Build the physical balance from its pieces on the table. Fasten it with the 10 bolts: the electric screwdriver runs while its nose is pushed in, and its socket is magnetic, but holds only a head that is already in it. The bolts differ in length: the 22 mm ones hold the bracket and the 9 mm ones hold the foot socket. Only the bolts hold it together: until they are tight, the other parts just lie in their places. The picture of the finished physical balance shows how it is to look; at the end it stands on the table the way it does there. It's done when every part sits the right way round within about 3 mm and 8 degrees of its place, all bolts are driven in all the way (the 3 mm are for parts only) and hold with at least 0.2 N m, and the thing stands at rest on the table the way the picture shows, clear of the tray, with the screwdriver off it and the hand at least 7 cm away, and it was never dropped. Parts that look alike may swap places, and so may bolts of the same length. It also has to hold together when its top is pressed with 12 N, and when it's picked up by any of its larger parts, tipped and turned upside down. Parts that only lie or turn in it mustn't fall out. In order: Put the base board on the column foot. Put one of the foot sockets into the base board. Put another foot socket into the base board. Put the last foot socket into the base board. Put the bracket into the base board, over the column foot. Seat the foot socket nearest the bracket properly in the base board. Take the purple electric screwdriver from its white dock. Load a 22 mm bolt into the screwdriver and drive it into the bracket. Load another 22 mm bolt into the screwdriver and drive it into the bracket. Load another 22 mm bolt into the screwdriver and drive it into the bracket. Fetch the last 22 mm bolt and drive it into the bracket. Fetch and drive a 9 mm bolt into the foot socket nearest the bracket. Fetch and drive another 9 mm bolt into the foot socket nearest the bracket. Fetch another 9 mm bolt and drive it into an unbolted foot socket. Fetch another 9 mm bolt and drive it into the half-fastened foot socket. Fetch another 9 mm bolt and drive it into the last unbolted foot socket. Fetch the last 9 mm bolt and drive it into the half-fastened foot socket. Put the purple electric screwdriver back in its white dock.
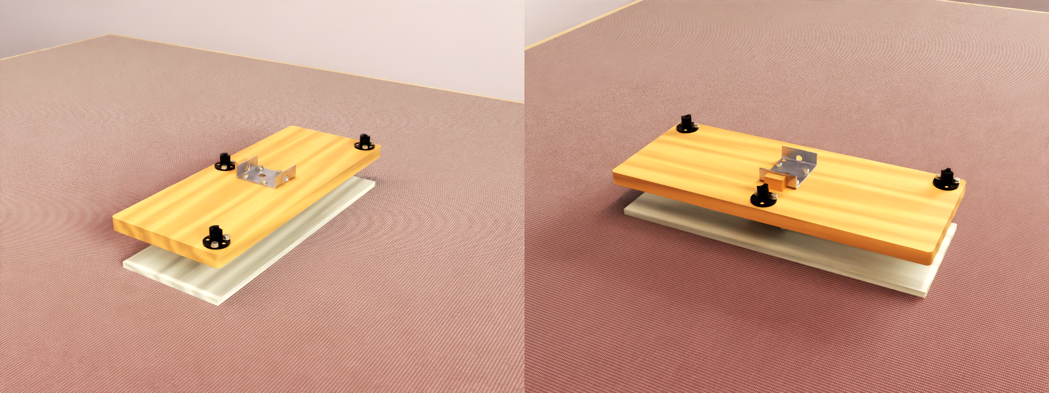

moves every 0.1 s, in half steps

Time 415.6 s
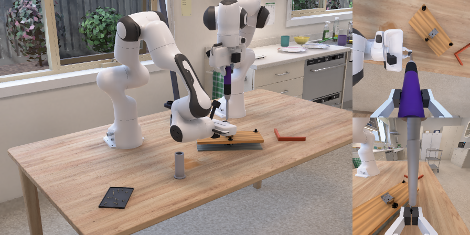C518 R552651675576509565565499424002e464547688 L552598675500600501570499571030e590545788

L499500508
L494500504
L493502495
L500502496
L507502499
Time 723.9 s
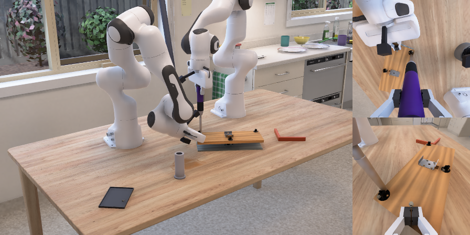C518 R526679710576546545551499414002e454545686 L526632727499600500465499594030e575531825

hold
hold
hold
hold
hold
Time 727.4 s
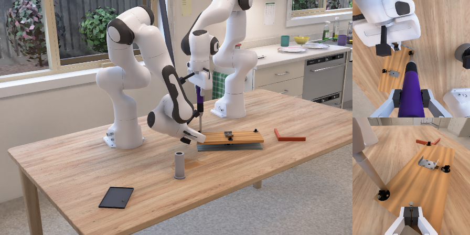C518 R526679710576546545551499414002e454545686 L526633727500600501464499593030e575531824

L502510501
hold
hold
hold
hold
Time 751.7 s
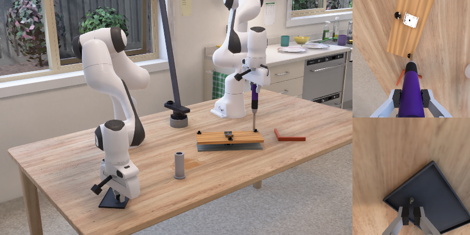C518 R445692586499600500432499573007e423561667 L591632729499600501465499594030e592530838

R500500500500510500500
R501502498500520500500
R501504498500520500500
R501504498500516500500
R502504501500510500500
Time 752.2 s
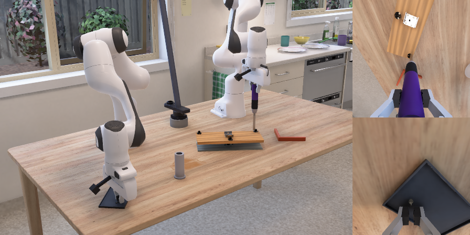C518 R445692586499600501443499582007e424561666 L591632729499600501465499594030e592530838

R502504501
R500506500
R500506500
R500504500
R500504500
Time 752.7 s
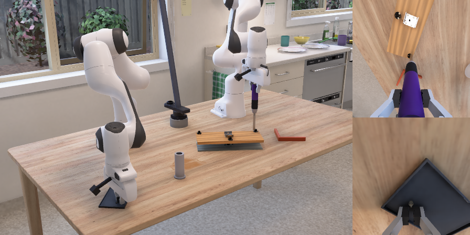C518 R445694586499600501444499583007e424562666 L591632729499600501465499594030e592530838

hold
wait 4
R500502500500500500493
L500500500
hold
L500502500
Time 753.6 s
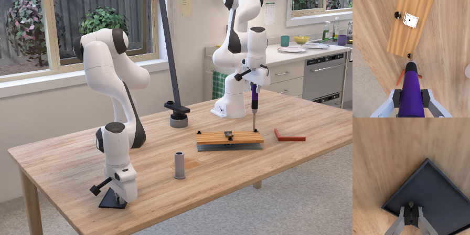C518 R445694586499600500444499583002e424562665 L591632729499600501465499594030e592530838

L499502502
hold
R500500500
R500494500
R500488500 L500502500
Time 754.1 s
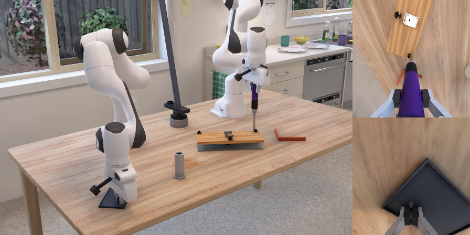C518 R445693586499600501444499583002e424562666 L591632729499600500465499594030e592530838

R501476498
R501470498
R501476498
hold
hold
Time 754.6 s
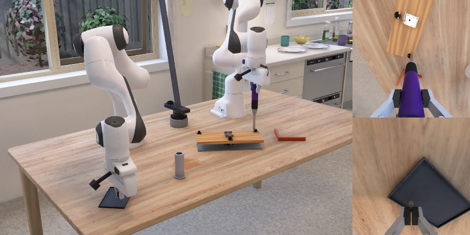C518 R445688586499600501444499583002e424559668 L591632729499600501465499594030e592530838

hold
hold
hold
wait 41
R501498503
R507488510500504500500 L500502504
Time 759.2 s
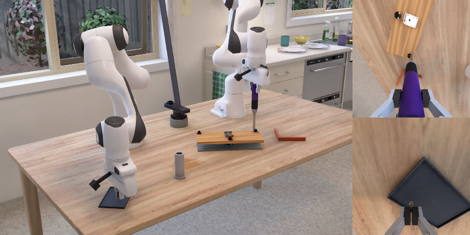C518 R445688586499600501444499583002e424559668 L591632729499600500465499594030e592530838

R517474521501510498500 L499502508
R532456536502524495500
R543446552505540493500 L499502502
R551442562508550492500 L501502494
R554448570512554492500 L501502487
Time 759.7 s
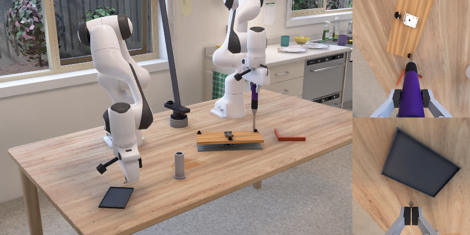C518 R454677596504600502469499595002e429548678 L591632729499600500465500594030e592530838

R557452573512554492500
R563454574512552492500 L500502496
R563456576514552493500 L495500502497500501500
R560460577516554494500 L493500506
R557460578516554494500 L493502506
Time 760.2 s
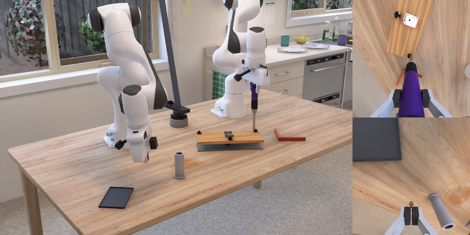C518 R470665616514599508519489598002e437537695 L590632728500600501465499594030e591530837

R558460581515552496500
R561462580517552497500 L504502500
R562468578519552497500 L513502501
R562474578519550496500 L511502500
R563480580519550497500
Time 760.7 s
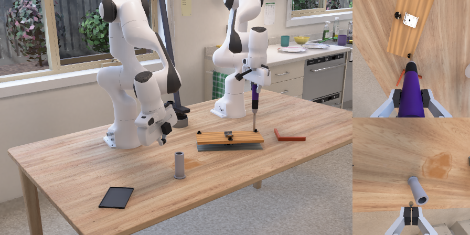C518 R486656636523596514562475575002e445532715 L592632729498600500465499594030e592530838

R565490581521550498500 L498502499
R564498577521550498500e522498549 L496502500
R564504577523550497500 L496504500
R564506577522550499500 L497506501
R564512579524550500500
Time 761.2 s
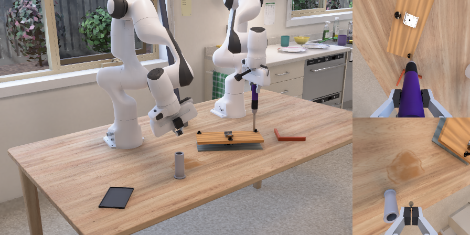C518 R503655657532593519588464532002e450531728 L591632729499600500465499594030e592530838

R563514580524548500500 L500508500
R562518582526548501500 L500508500
R562516582525548502500 L500508500
R564518583527548503500
R566516582527546503500
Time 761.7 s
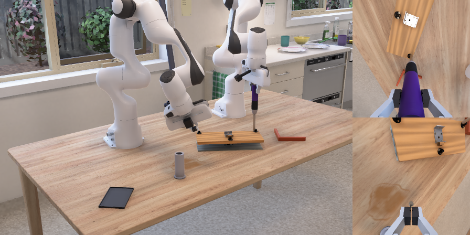C518 R520660678540589523591464480002e452531731 L591633729499600501465499594030e591530837

R566516582530544502500
R565514581530544502500 L500508500
R563516580529546504500
R562516582531544505500 L500506500
R565518581531544505500e527516420 L500500500
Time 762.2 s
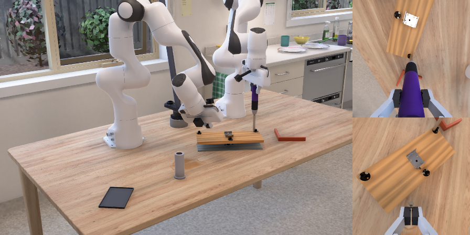C518 R537664700548583528574479436002e456532723 L591633729499600501465499594030e591530837

R564524577531542505500 L500496500
R557540563529536504500 L500498500
R545558546524526504500 L500500500
R530560526514516502500
R518546514
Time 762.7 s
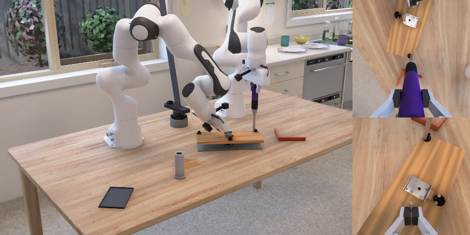C518 R550675714554578531552499414002e470545697 L591632729499600501465499594030e591530838

R507526505500500500500
R502512501
R503504499
R502504501
hold
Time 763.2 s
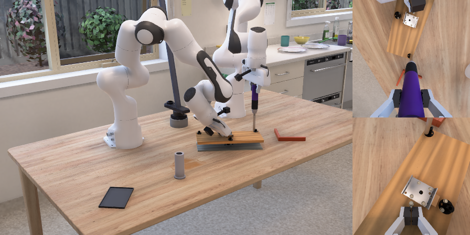C518 R551680715554578531552499414002e474547696 L591632729499600501465499594030e591530837

R500502500
R500502500
hold
R500502500
R500504500
hold
hold
R500506500
hold
R498508499
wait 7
L500502500
L497504501
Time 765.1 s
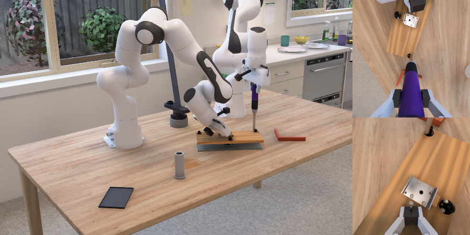C518 R551680715554578531552499415002e474548696 L591632729499600501465499594030e591530837

L498506499
L500508500
L500508500
L500510500
hold
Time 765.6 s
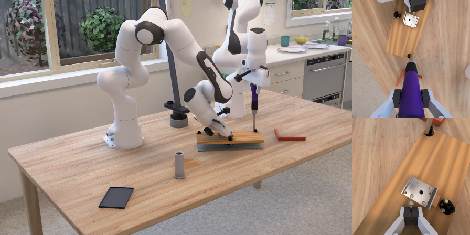C518 R551680715554578531552499415002e474548696 L591633728499600501465499594030e591530837

L499508502
hold
hold
hold
hold
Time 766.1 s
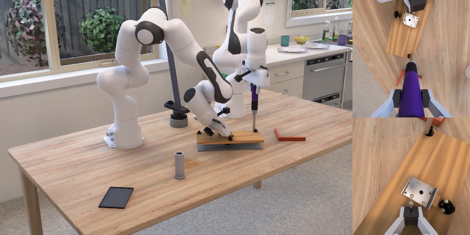C518 R551680715554578531552499415002e474548696 L591633728499600501465499594030e591530837

hold
hold
L500508500
hold
hold
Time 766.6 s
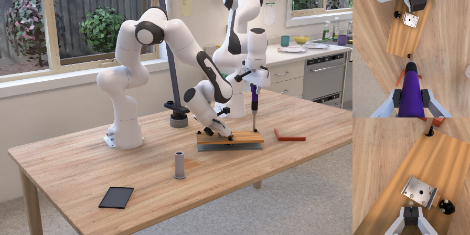C518 R551680715554578531552499415002e474548696 L591633728499600501465499594030e591530836

hold
hold
hold
L499508502
hold
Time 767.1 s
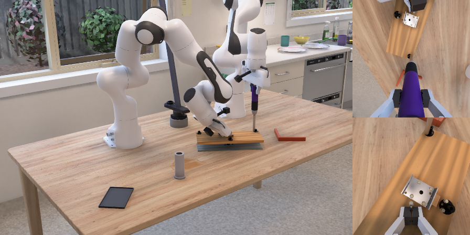C518 R551680715554578531552499415002e474548696 L591633728499600501465499594030e591530836

hold
hold
hold
L499508502
hold
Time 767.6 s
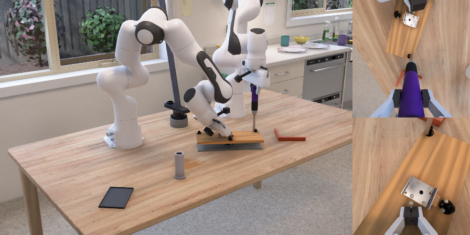C518 R551680715554578531552499415002e474548696 L591633728499600501465499594030e591530836

hold
hold
L500508500
hold
hold
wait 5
